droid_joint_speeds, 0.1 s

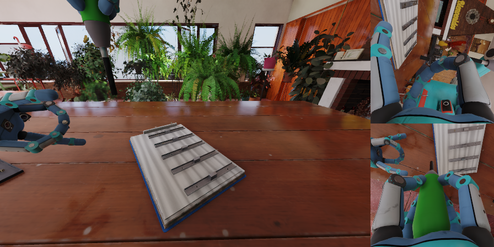R joints 111 31 -69 84 -70 99 34, 423 -11 322, 1 -1 -100, -71 -71 0, 27, tips 0 -21 122, 20 0 122, 0 19 122, -21 0 122. L joints 53 58 -66 101 -19 36 -41, 438 78 146, -1 -98 -17, 83 -11 55, 0, tips 0 5 110, 75 0 122, 0 -5 110, -75 0 122. Torso joints 381. Base. Head -24 25. Camera 162 -37 245, 83 -36 -42, -40 -92 0

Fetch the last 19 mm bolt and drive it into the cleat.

[0.00, 0.00, 0.00, 0.00, 0.00, 0.00, 0.00, 0.90, 0.000, 0.000, 0.000, 0.000, 0.000, 0.000, 0.000, 0.000, 0.000, 0.000, 0.000, 0.000, -0.22, -0.34, 0.12, -0.08, 0.47, -0.01, 0.32, 1.00, 0.000, 0.000, 0.000, 0.000, 0.000, 0.000, 0.000, 0.000, 0.000, 0.000, 0.000, 0.000, 0.000, 0.000, 0.000, 0.00, 0.00, 0.00]
